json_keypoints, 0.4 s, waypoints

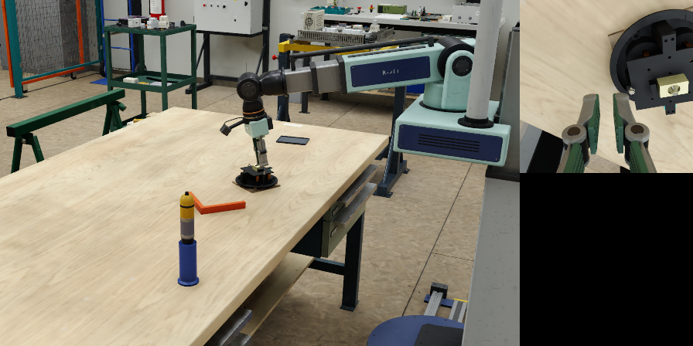R 539 194 863, -15 -12 -98, 68 -73 -1, 12. Base. Camera -200 1900 1488, 38 -86 -34, -91 -41 2
{"arm": {"points": [556.8, 207.7, 981.1, 528.3, 205.2, 863.5, 550.2, 181.9, 863.0]}, "base": [0.0, 0.0, 0.000]}

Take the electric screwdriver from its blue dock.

{"arm": {"points": [545.1, 308.1, 1012.7, 501.8, 319.9, 895.8, 551.0, 267.4, 894.4]}, "base": [0.0, 0.4, 0.000]}
